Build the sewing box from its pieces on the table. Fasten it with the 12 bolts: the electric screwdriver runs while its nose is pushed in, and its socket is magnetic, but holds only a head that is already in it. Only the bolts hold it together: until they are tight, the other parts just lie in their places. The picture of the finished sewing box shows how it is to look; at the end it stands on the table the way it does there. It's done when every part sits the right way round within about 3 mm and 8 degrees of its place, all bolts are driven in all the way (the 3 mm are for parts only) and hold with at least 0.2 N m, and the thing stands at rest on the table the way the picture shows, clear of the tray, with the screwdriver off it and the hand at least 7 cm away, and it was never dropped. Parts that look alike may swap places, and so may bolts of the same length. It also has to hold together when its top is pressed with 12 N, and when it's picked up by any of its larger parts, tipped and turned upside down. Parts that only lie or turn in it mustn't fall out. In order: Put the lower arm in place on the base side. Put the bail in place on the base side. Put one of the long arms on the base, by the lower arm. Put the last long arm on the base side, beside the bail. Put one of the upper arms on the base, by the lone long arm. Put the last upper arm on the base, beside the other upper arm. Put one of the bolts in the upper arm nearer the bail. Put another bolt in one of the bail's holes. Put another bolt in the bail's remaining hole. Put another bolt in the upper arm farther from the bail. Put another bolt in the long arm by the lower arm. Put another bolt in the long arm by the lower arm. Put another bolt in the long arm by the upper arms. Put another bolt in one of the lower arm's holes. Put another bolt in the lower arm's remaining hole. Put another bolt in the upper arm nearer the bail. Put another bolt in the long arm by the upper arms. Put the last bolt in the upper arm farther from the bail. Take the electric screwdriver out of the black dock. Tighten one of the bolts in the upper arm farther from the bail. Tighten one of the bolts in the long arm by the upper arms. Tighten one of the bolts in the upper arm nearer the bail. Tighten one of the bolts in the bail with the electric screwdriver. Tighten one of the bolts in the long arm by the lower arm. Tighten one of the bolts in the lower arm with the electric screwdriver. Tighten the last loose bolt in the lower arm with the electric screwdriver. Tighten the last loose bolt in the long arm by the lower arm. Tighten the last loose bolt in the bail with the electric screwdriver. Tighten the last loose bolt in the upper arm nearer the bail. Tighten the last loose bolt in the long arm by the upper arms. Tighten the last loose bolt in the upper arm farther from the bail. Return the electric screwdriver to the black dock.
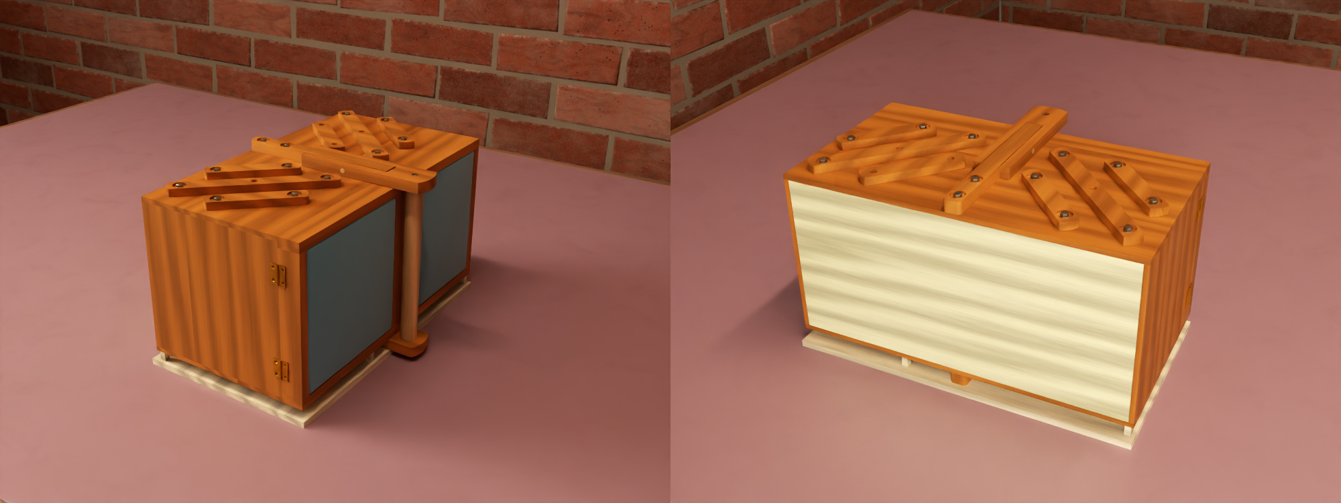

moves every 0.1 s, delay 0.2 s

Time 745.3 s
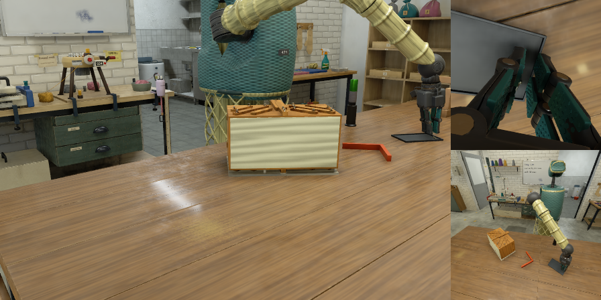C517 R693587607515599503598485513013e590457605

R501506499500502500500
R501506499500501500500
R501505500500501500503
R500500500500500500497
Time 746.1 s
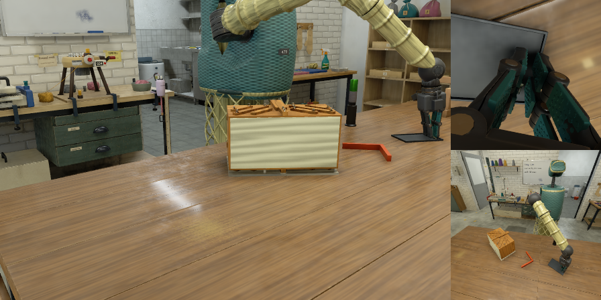C517 R694590606515599503599485506011e591459606

R500500500
R500500500500500500504
R500500500500500500497
hold
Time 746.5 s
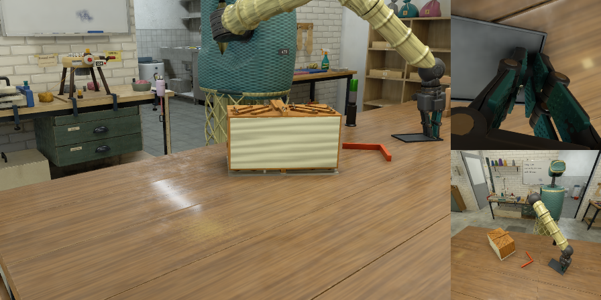C517 R694590606515599503599485506010e591459606

R500500500
hold
hold
R497500501
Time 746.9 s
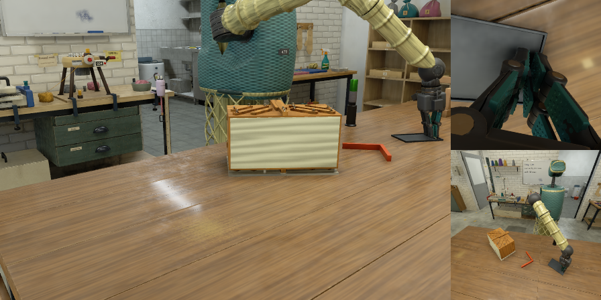C517 R694590606515599503599485506006e591459606

R495500501
R493500500
R493500499500500500506
R495500499
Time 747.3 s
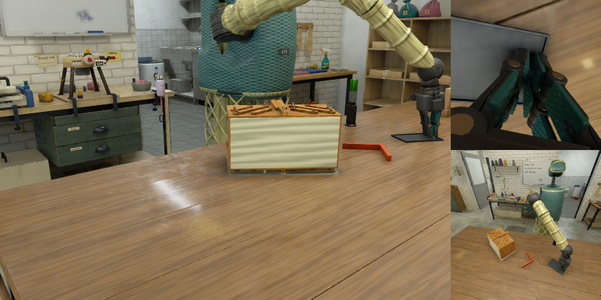C517 R693590606515599503599485506006e590458605

hold
hold
R500500500500500500509
R501498500
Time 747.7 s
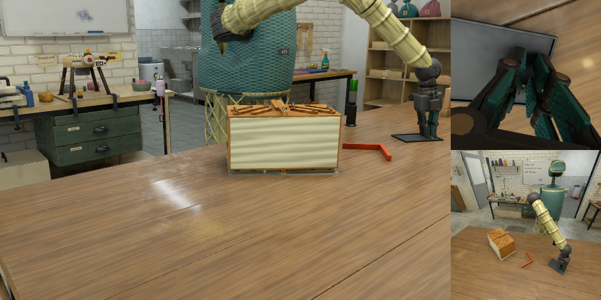C517 R691590606515599503599485506012e589457605

R500497500
hold
R500498500
hold
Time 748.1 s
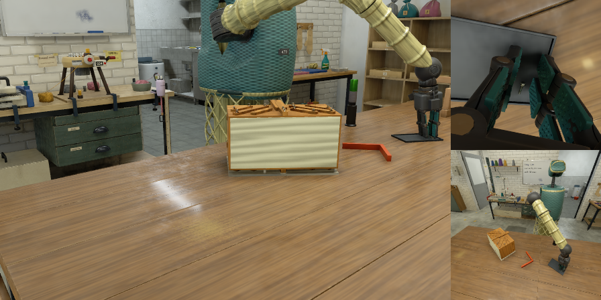C517 R691590606515599503599485506021e589456605

hold
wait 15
R500500500500500501494
R502501501500500505500
R503502502500499509491
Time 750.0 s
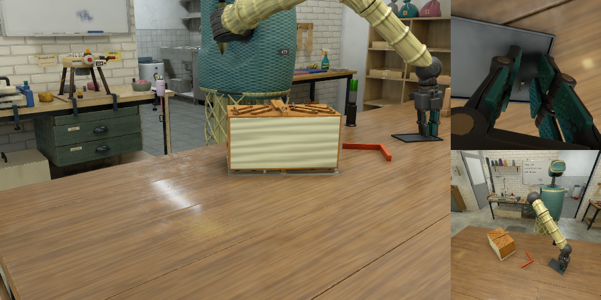C517 R691589606515599503599485506021e589456605

R503503503499499510500
R503503503499499508500
R501503502500499505500
R500503501
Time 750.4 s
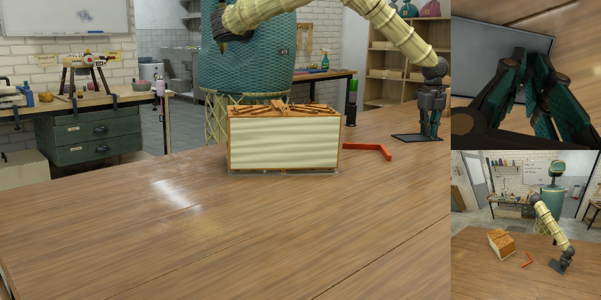C517 R692590606504600502600496507012e594459608

R499503501
hold
hold
hold
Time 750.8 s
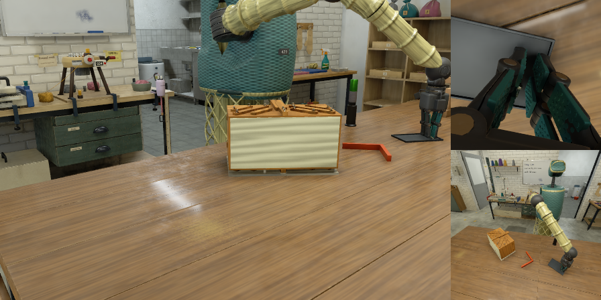C517 R692591607500600503600500508012e596462609

hold
R499501501
R497500502
hold
R498502501
R500502500
hold
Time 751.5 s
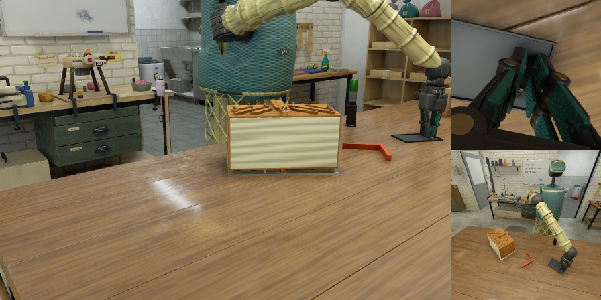C517 R692591607500600502600500508012e595461609

hold
hold
R500502500500500500500
hold
hold
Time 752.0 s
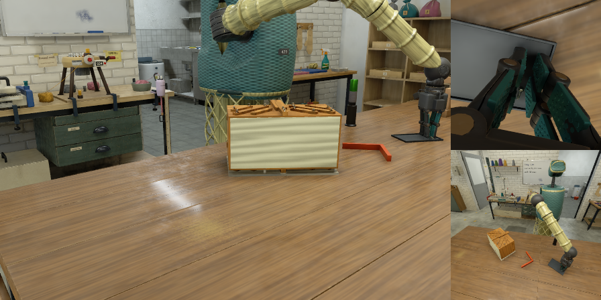C517 R692591607500600502600500508012e596461610

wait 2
R499502500500500500494
R499502500500500500494
R500502500501500500494
hold
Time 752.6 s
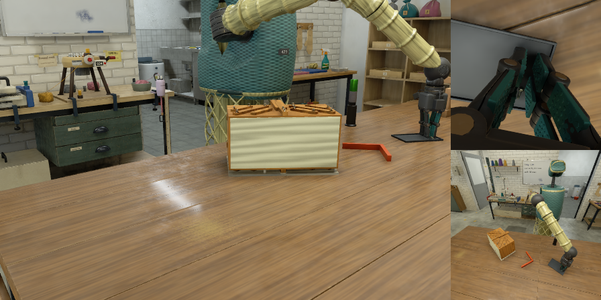C517 R692591607500600501600500508006e596461610

hold
R500502500500500500500
hold
hold
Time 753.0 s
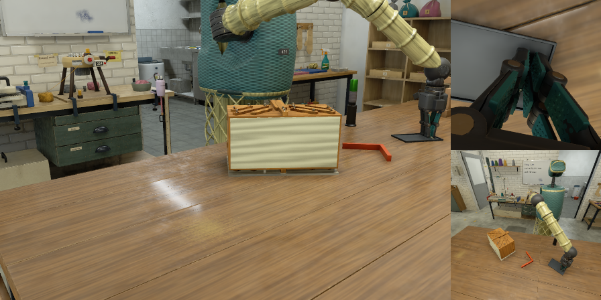C517 R692591607500600502600500508006e596461610

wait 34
R499499499
R497489498501499500500e492495494
R493478496502497500500
R482477491505491500500
R471482486508486501500
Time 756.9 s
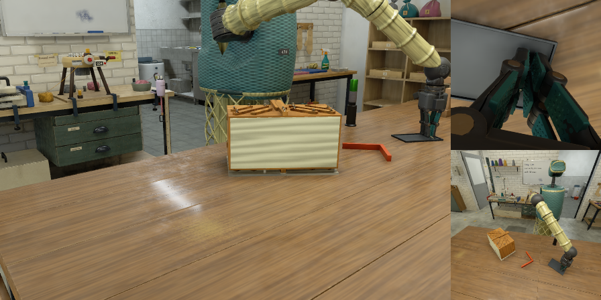C517 R691589607500600502600500508006e595460609

R462484481510482502500e459502464
R457482479511479503500
R455481478511477504500
R456482478511477506500e465508474
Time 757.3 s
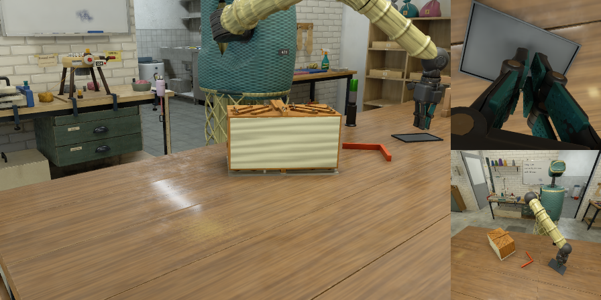C517 R680581602497599511596499526006e582456598

R458483476511477507500
R459484474510477508500
R458484474509476509500e482505489
R457483475509475510500
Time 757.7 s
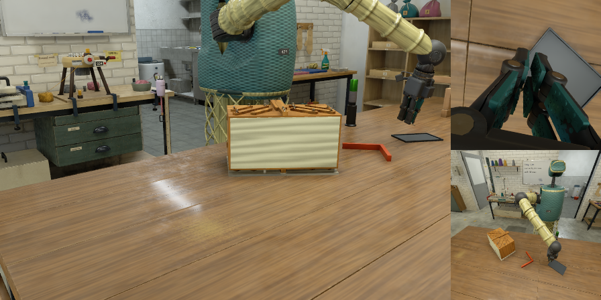C517 R662573592485596524582499557006e566458587

R458483475508475511500
R459482473506475512500e494497498
R459481473505475513500
R458480473504475513500
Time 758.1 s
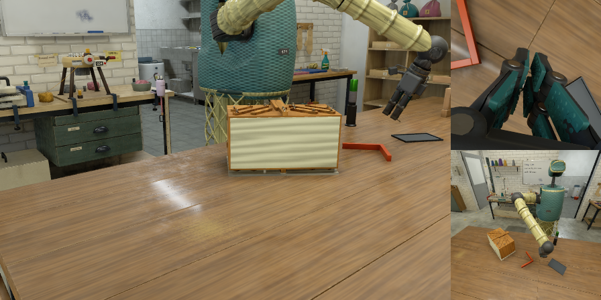C517 R643566581464589527557499582006e559458583

R458480474503474514500e496488502
R459481476501474515500
R460483476500475515500
R462482476499475515500e504469514
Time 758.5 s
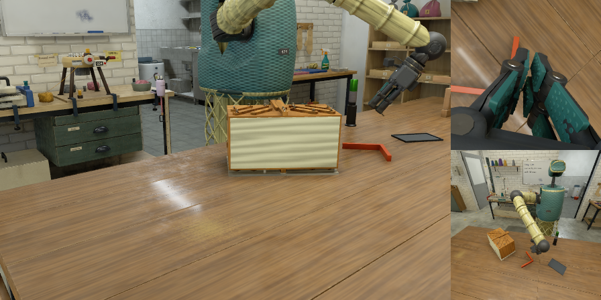C517 R626557569441580514524500597006e556454583

R462482477497475514500
R462482479495475514500
R462484480494475514500
R463483479493475514500e491473511
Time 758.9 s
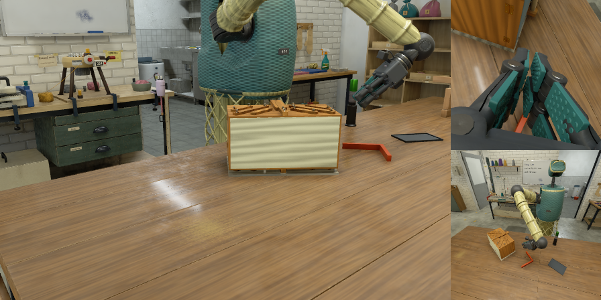C517 R609550559426566489487503599006e555443587

R463483481492475513500
R461485483491475513500e487473511
R461486485490476512500
R461486486489476511500e488474512
